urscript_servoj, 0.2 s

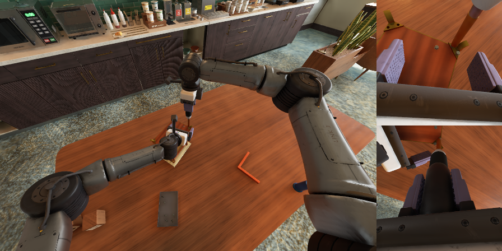R joints 98 40 -94 89 96 -91 3, 581 -223 361, 1 1 -100, 73 -69 0, 34. L joints 79 5 -107 86 10 -36 -96, 576 -177 212, 62 -64 -45, -72 -69 -1, 94. Torso joints 384. Base. Head -27 54. Camera 225 -33 764, 52 -27 -81, -45 -89 0
servoj([1.7175, 0.6966, -1.6473, 1.5604, 1.6839, -1.5797, 0.0438]) # right
rq_move(162) # right
servoj([1.3710, 0.0841, -1.8653, 1.4937, 0.1769, -0.6274, -1.6763]) # left
rq_move(0) # left
set_torso([0.384])
set_base([0.000, 0.000, 0.0000])
set_head([-0.4714, 0.9416])

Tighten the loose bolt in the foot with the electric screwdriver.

servoj([1.7262, 0.7067, -1.6401, 1.5913, 1.6913, -1.5894, 0.0663]) # right
rq_move(255) # right
servoj([1.3685, 0.0844, -1.8649, 1.4920, 0.1780, -0.6242, -1.6745]) # left
set_base([0.000, 0.000, -0.0001])
set_head([-0.4729, 0.9409])
